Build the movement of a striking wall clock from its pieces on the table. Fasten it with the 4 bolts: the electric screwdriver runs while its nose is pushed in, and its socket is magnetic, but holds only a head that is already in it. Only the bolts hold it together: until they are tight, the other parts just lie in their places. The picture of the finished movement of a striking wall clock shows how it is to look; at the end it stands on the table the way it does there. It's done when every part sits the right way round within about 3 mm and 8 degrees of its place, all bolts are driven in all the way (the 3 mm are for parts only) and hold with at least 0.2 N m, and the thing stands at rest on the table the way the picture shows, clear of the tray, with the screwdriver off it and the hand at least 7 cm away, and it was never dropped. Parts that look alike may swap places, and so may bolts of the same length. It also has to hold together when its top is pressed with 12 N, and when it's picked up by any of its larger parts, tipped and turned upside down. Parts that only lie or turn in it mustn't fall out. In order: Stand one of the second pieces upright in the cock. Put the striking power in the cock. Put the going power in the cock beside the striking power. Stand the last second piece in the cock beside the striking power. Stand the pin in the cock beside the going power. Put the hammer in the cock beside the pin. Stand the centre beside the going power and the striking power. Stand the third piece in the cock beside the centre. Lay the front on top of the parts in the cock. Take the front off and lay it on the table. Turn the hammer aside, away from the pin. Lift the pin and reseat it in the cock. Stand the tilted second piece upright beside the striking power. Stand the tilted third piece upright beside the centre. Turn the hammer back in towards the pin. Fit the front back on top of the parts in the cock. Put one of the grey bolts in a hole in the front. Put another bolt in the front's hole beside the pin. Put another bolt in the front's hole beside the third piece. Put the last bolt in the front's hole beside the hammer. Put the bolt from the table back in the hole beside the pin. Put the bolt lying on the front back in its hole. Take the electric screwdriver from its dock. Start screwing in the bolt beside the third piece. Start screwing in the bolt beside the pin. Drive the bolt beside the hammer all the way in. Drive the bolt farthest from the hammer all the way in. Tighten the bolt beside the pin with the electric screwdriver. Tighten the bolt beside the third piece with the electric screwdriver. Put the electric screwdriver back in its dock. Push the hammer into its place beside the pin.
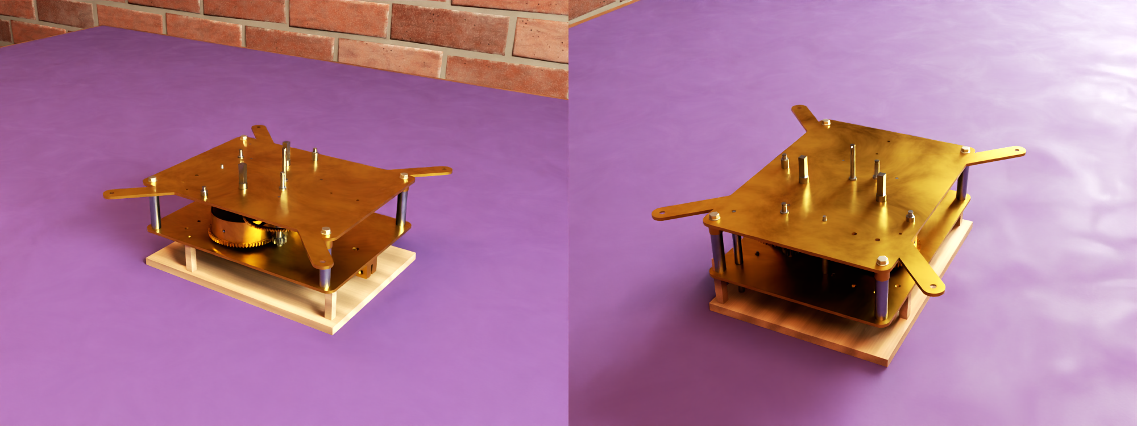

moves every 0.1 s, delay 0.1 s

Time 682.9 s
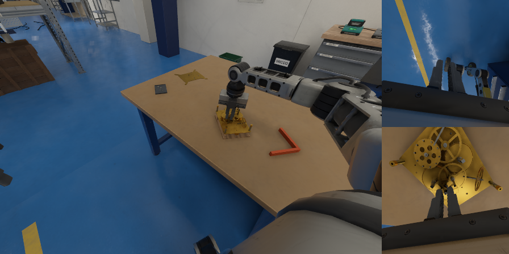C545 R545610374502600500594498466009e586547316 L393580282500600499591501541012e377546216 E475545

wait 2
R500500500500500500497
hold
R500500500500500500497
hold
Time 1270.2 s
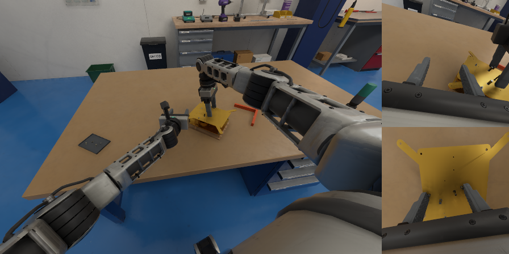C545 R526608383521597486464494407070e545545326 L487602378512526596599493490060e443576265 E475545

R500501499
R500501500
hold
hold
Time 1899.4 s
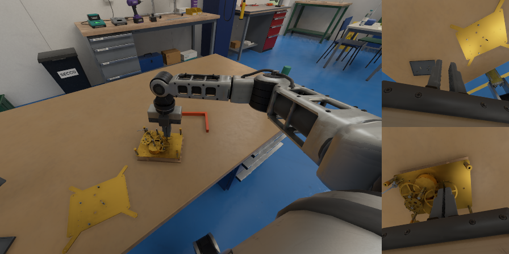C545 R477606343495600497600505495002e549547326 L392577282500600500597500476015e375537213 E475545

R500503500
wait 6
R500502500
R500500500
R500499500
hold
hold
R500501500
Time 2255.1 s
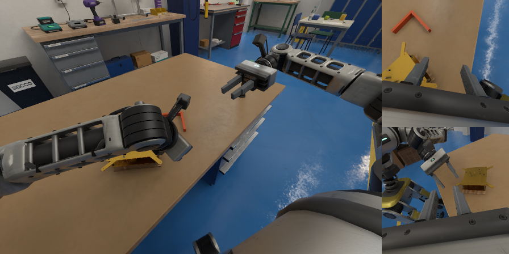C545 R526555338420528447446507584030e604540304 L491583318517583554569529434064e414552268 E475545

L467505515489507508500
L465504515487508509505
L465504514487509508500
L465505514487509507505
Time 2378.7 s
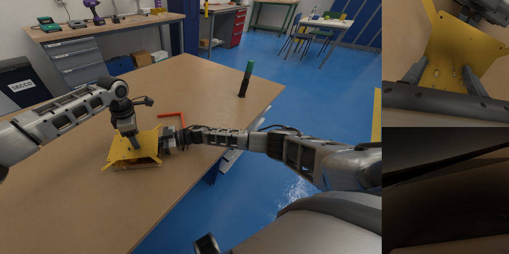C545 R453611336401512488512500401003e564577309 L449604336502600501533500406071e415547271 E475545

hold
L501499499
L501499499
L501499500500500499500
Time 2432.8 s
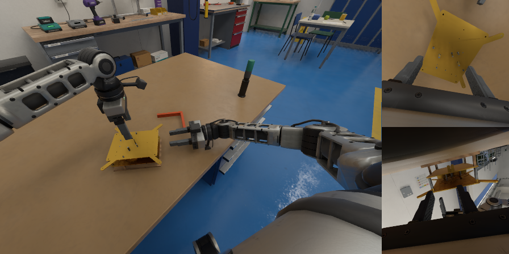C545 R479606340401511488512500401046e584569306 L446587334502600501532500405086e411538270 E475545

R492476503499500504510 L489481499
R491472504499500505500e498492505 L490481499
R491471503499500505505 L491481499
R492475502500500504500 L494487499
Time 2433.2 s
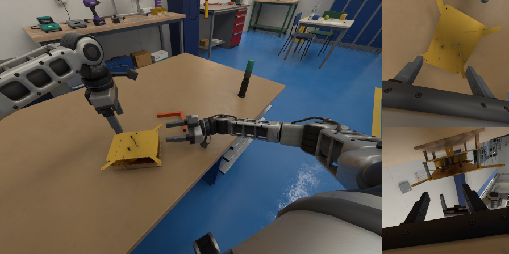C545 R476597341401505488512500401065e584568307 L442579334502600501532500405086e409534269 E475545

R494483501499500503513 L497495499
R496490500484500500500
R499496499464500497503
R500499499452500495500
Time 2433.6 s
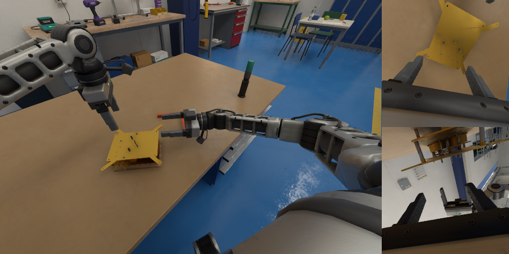C545 R473590341401500488512490401083e583566309 L440576334502600501532500405086e408533269 E475545

R500500499449500494503
R500501499449500493500
R501500500449500493504e499487508
R501500500448500494500
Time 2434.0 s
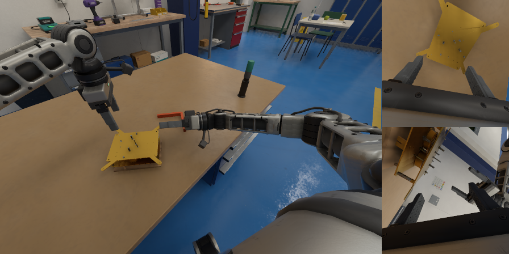C545 R473589341401500488508425435089e584563311 L440576334502600501532500405086e408533269 E475545

R501500500449500494503
R500501500449500494500
R500500500449500494503e497488508
R500500500449500493500
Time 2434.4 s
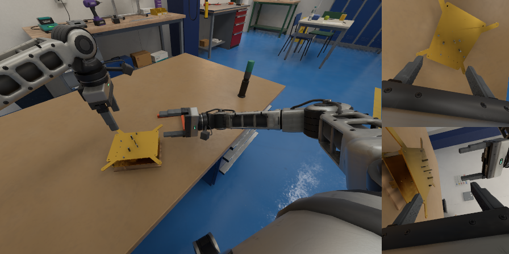C545 R473590341401499488500400507096e583558314 L440576334502600501532500405086e408533269 E475545

R500499500449500493503
R499500500449500494500
R499500500449500494503
R499500500449499494500
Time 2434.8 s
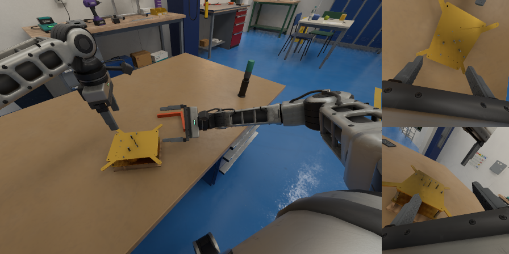C545 R473589341401500488492427568102e582553316 L440575334502600501532500405086e408532269 E475545

R499500500449499494503
R496501500464500495500e493492506
R490501499485500498500
R482502498
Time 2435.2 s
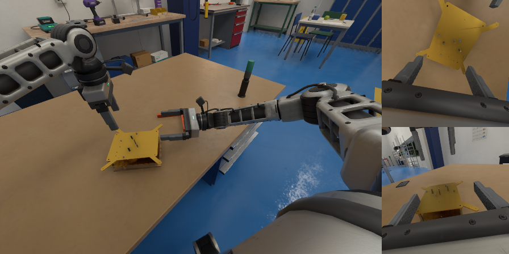C545 R473589341401500488488498599108e580549319 L440575334502600501532500405086e408532269 E475545

R476503498
R471502497
R470501498
R472501499
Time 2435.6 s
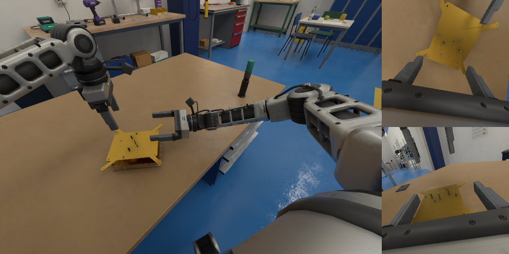C545 R463590340401500488488500599108e572552321 L440575334502600501532500405086e408532269 E475545

R475502500
R479503499
R484505499
R490506500
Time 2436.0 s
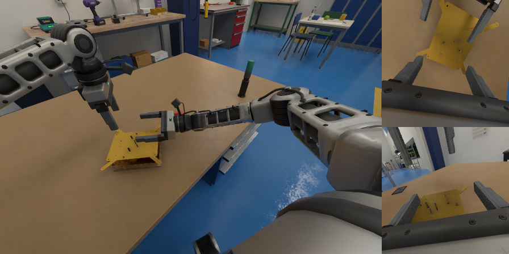C545 R451591340401500488488500599108e563555322 L440575334502600501532500405086e408532269 E475545

R496506500
R500506500
R501505501
hold
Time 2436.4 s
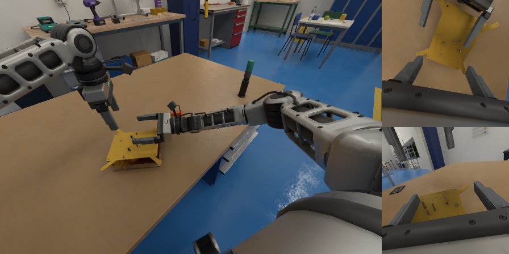C545 R449594340401500488488500599108e560557322 L440575334502600501532500405086e408532269 E475545

R500501500
hold
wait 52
R501499500
R506496501
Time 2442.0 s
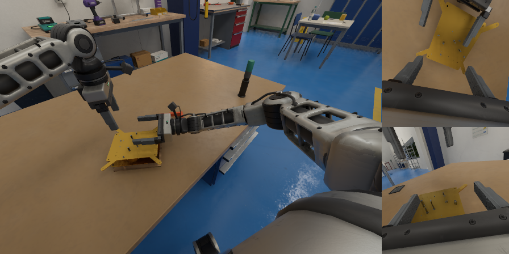C545 R449594340401500488488500599108e560557322 L440575334502600501532500405086e408532269 E475545

R513493502
R516491503
R516489502500500500489
R516483501
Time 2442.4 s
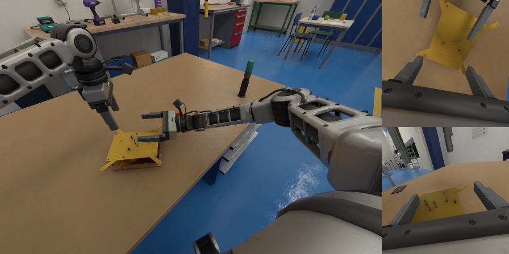C545 R454591341401500488488500599108e565555322 L440575334502600501532500405086e408532269 E475545

R517476502500500500485e519480501
R518469502
R519466501500500500487
R521465502
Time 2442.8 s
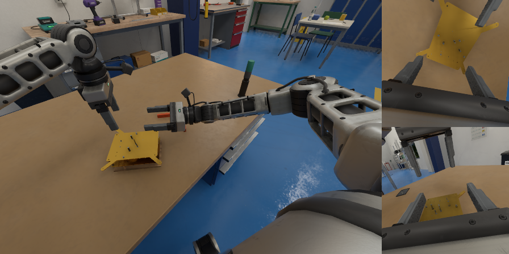C545 R462580341401500488488500599071e573547322 L440576334502600501532500405086e408533269 E475545

R522466503500500500490
R519470503
R515475502
R509485501
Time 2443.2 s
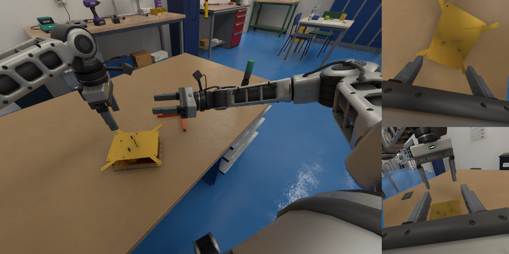C545 R471566342401500489489500599060e584538319 L440576334502600501532500405086e408533269 E475545

hold
hold
hold
hold
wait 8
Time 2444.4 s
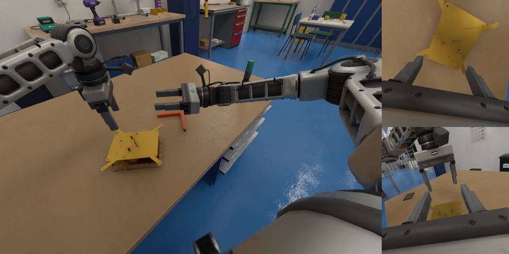C545 R472563343401500488488500599060e586536318 L440576334502600501532500405086e408533269 E475545

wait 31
R500500501
R499499503499502500500
R497497506499504499500
R495495510498506498500
R494494514497508498500
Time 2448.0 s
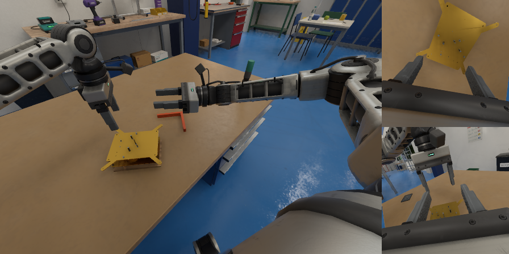C545 R471563344400501492492501600060e586536318 L440576334502600501532500405086e408533269 E475545

R494494517496510498500
R494493519495512497500
R495492521494514495500
R496492521492515494500
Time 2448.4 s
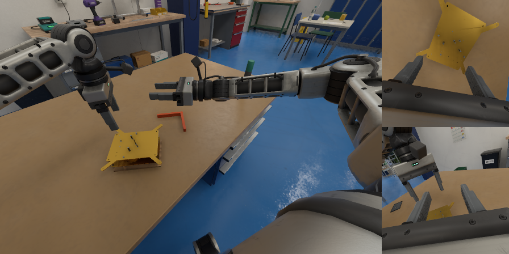C545 R469560352400505508509508599060e586535319 L440576334502600501532500405086e408533269 E475545

R498494521491515494500
R501496519490516493500
R504497517489516492500
R506499513488515491500e500497500
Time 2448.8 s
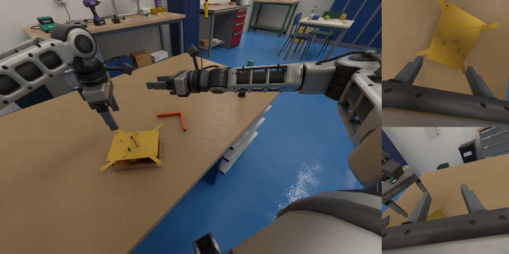C545 R468557361406518530533520592060e586534319 L440576334502600501532500405086e408533269 E475545

R509501509487515489500
R512505504486514488500e500498500
R517506502486514487500e501499499
R526514502486514484500e502499499
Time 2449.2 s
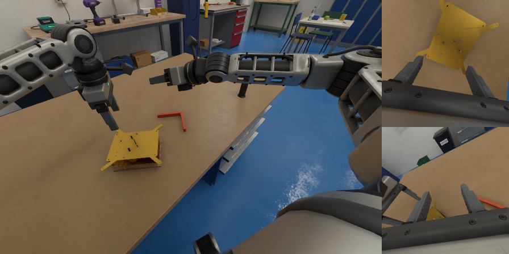C545 R473558364419540543556530577060e586532319 L440576334502600501532500405086e408533269 E475545

R536520505486514481500 L500500500
R544525504484513478500e505498497
R548521499484512478500
R548521492484510479500e505498497
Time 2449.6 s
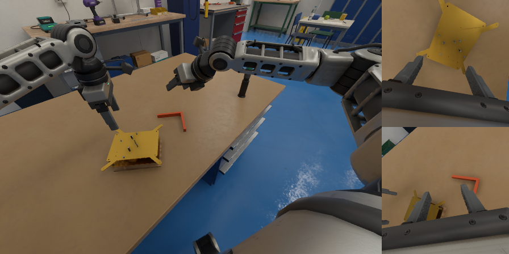C545 R489567365445570544578525557060e588532318 L440576334502600501532500405086e408533269 E475545

R546517487483507480500
R544512484483505481500
R541507481484504482500e503499498
R537505479485503484500
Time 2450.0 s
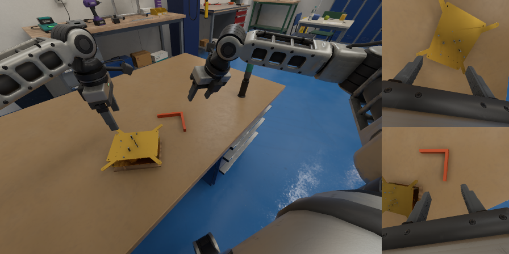C545 R509573359472592528589513544060e590530316 L440576334502600501532500405086e408533269 E475545

R533502479486501486500
R529498481488500488500
R524497483489500490500
R519497486491500492500
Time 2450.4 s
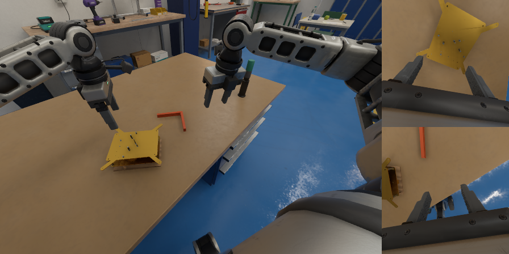C545 R523573350491599510591504541060e592528315 L440575334502600501532500405086e408532269 E475545

R515497489493499494500e501502500
R510497492495499496500
R506499496497500497500
hold
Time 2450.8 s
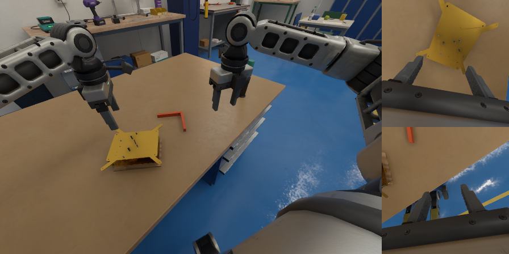C545 R528572345499600500591501542060e593529314 L440575334502600501532500405086e408532269 E475545

hold
hold
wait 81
R498500500500499500500 L499500499 B494500507
R491500501500498500500 L492500496500498500500 B482500522
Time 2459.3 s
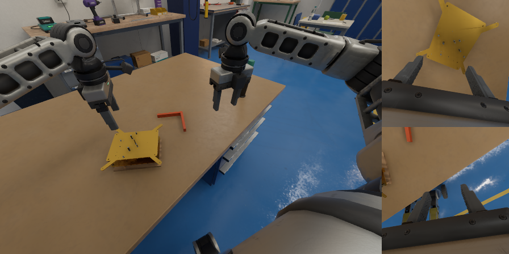C545 R529572345500600500591500542060e593529315 L440575334502600501532500405086e408532269 E475545

R480499502500496500500 L482499489500495500500 B467499539
R472498501500494500500 L475498483501494500500 B456498553
R473499501501494500500 L476499483501495500500e478499482 B451497559
R481500501501496500500e484500508 L483500488500496500500 B453497557
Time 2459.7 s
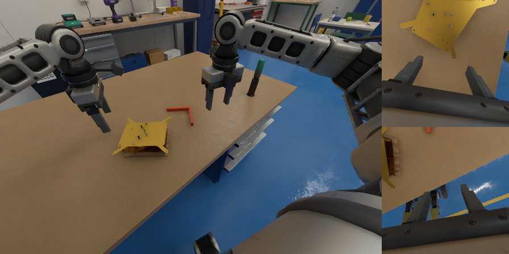C545 R521572346500600499588500547060e586529318 L433575330502600501537500407086e403533265 E475545

R494501501 L495500496 B461498547
R509502501500502500500 L508502506499501500500 B474499532
R522500500500505501500 L520500514499505500500 B490500514
R529501498499506501500 L525501517499507500500
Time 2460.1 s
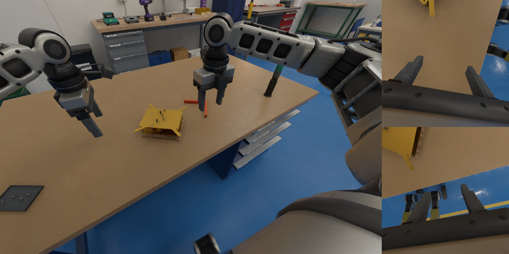C545 R518573347501600500587499549060e584530321 L430576328502600501540500408086e400534263 E475545

R526501498499505500500 L523501516500506500500
R517500498500504500500 L515500509
R508499498 L507499503500501500500
L502500501500501500500
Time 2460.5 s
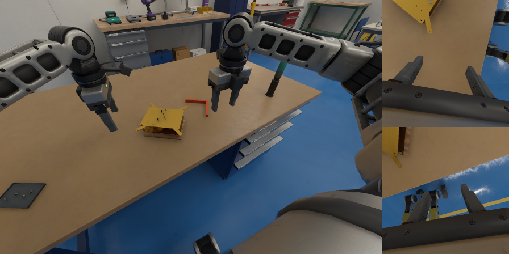C545 R528573345500600500591500542060e592530315 L439576333502600501532500405086e408534269 E475545

hold
L499500500
hold
hold
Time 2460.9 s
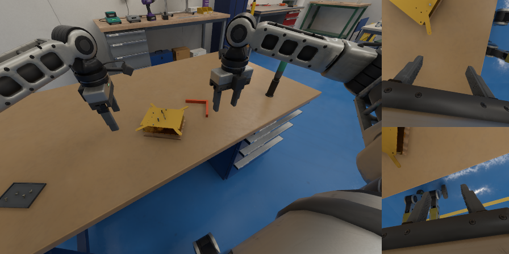C545 R529573345500600500591500542060e593530314 L440576334502600501531500405086e408533269 E475545

hold
E501500
E516500
E544500
E578500
E604500
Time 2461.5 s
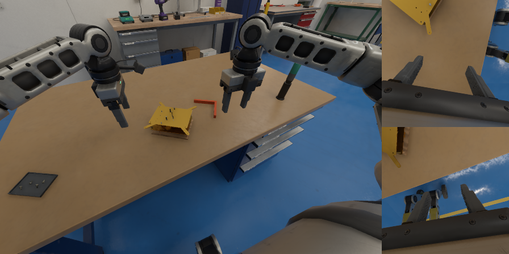C545 R541573342500600500595500532060e601530304 L451576339502600500522500402086e413533278 E481545

E614500
E604500
E577500
hold
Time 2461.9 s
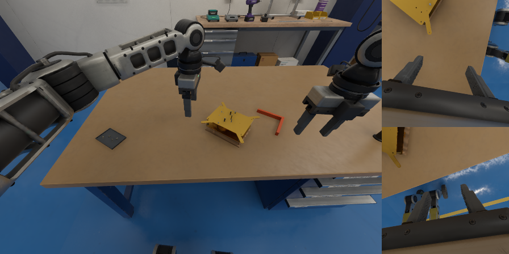C545 R587573312500600500599500486060e625530251 L506576350502600499476500403086e445533312 E508545

hold
hold
hold
hold
hold
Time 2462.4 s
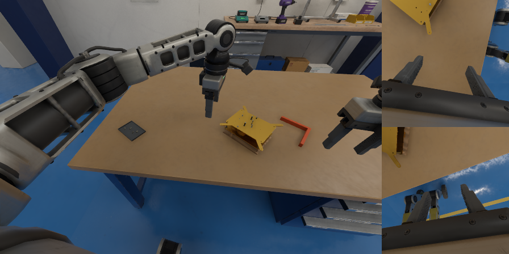C545 R596573302500600500597500476060e627530238 L519576348502600499466500406086e454533317 E514545

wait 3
L499501500500499500495
L489504503500494500500
L477508506500489500495
L471511507500485500500
L469512507501483500494
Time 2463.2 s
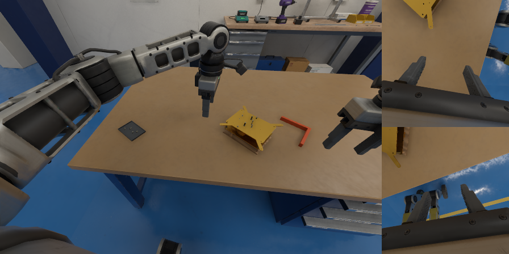C545 R596573302500600500597500476060e627530238 L514578350502600499474500403075e449535318 E514545

L468513507501483500500
L467514507500483500494
L467513508500483500500
L467512507500483500494
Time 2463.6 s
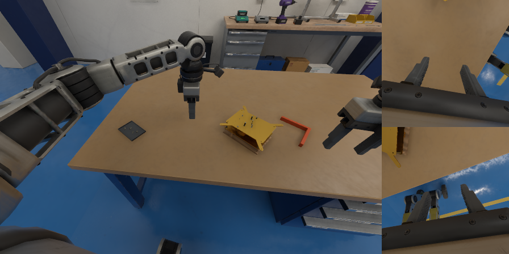C545 R596573302500600500597500476060e627530238 L500584353502600501499501400063e437539316 E514545

L467512507501483500500
L466512507501482500494e474503493
L466512507500482500500
L467511507500483500494
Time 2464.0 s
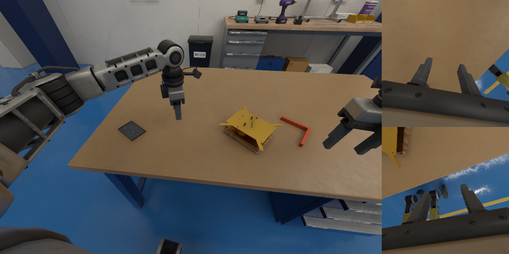C545 R596573302500600500597500476060e627530238 L485589356502600503526502403051e425541313 E514545

L467511507501483499500
L467511507501483499494
L467511506500483500500
L468510507500483500495
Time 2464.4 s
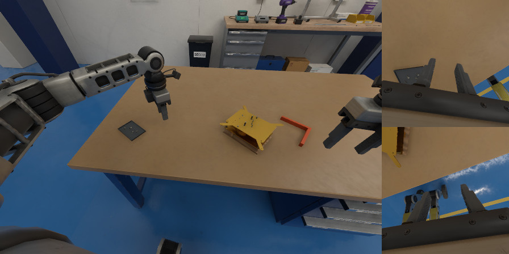C545 R596572302500600500597500476060e627530238 L471593359502600504550502414039e415543309 E514545

L469512507501483499500
L469513508501483499494
L468513508501483499500e486500491
L468511507501482499494
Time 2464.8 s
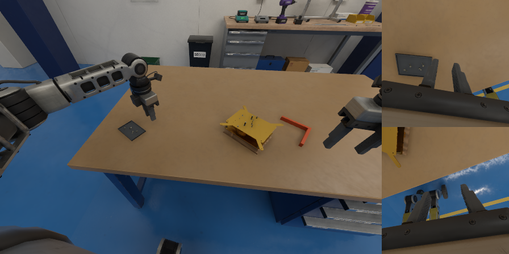C545 R596572302500600500597500476060e627530238 L457599362502600505571502430028e408545305 E514545

L468511506500482499500
L467511506500483499494
L467511506501483499500
L467512507501483499495
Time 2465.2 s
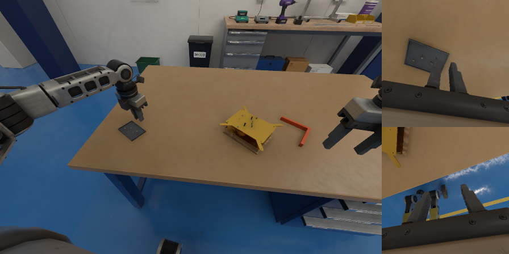C545 R596573302500600500597500476060e627530238 L442604365502600506587501451016e402546301 E514545

L470511507501485499500
L474509506501487499500
L484505504501491499500
L494502501500497500500
